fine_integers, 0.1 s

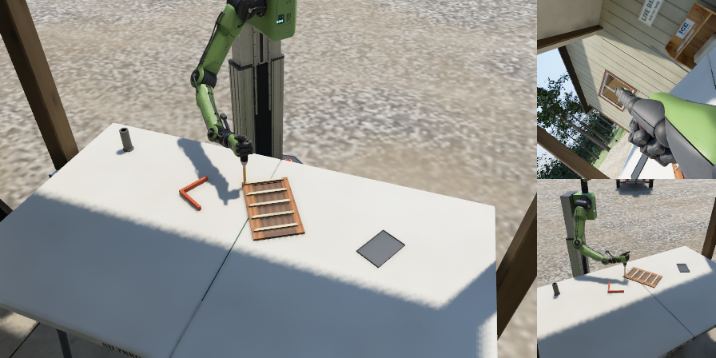R 534 -373 215, 66 74 12, 73 -67 11, 0, tips 66 95 80, 22 34 64, 5 31 58, -11 29 56. Base. Camera 1699 -1058 1197, -65 40 -65, 53 85 -1
53433,-37328,21490,-15874,-8183,-18928,0,6624,9507,7981,2225,3418,6376,498,3086,5826,-1106,2923,5587,0,0,0

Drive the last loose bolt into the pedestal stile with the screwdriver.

53410,-37576,21001,-15741,-7981,-18970,0,6438,9597,8006,2214,3684,5977,485,3614,5658,-1124,3234,5136,-2,-1,5
